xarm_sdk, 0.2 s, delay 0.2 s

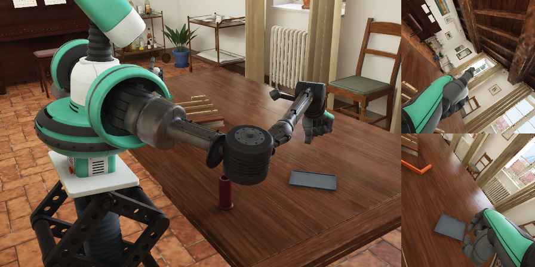R 569 -278 183, 1 0 -100, 87 49 1, 2, tips 18 35 106, 18 59 108, 7 44 75, -10 40 66, -21 39 60. L 464 467 264, 95 -17 24, -15 -98 -12, 0, tips 69 -93 79, 21 -34 76, 5 -28 64, -11 -26 60, -26 -30 66. Base. Camera -230 -1033 706, 44 79 -41, 86 -50 -4
right.set_servo_cartesian([569.0, -278.0, 182.9, 179.5, 0.2, 119.5])
right.set_gripper_position(14)
right.move_thumb(17.7, 34.7, 106.1)
right.move_index(18.3, 59.0, 107.6)
right.move_middle(6.6, 43.5, 74.6)
right.move_ring(-9.9, 40.2, 66.1)
right.move_little(-21.3, 39.0, 59.8)
left.set_servo_cartesian([463.6, 466.7, 264.4, -26.4, -74.2, -163.0])
left.set_gripper_position(0)
left.move_thumb(69.5, -93.4, 78.8)
left.move_index(21.1, -34.3, 75.9)
left.move_middle(5.5, -28.3, 64.4)
left.move_ring(-10.6, -26.3, 60.4)
left.move_little(-26.0, -29.6, 65.9)
base.move(0.0, 0.0, 0.0)

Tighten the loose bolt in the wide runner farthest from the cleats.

right.set_servo_cartesian([569.6, -277.1, 182.8, 179.5, 0.3, 119.4])
right.set_gripper_position(15)
right.move_thumb(17.4, 34.1, 106.4)
right.move_index(18.2, 59.0, 107.6)
right.move_middle(6.6, 43.6, 74.8)
right.move_ring(-10.7, 40.2, 66.1)
right.move_little(-20.8, 38.8, 59.2)
left.set_servo_cartesian([463.4, 467.9, 259.4, -25.7, -74.4, -163.7])
left.move_thumb(64.4, -95.4, 80.5)
left.move_index(21.2, -34.4, 70.4)
left.move_middle(5.1, -30.9, 59.4)
left.move_ring(-11.0, -28.3, 55.4)
left.move_little(-26.2, -31.1, 61.3)
base.move(0.0, 0.1, 0.0)
